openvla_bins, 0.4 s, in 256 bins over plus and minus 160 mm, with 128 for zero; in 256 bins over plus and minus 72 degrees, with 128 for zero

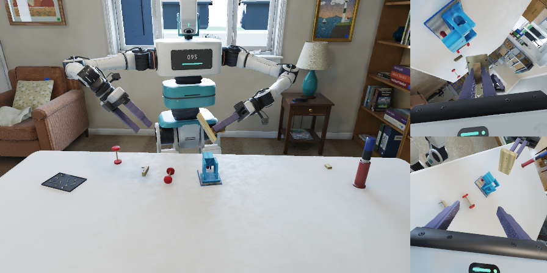R -244 -40 1081, 64 67 36, 60 -15 -79, 101. L 43 -32 1152, -84 51 -20, 13 -17 -98, 15. Base. Camera 642, 0 -91 -40

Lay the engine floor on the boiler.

192 96 123 132 137 114 194 132 120 101 116 115 163 0 128 128 128
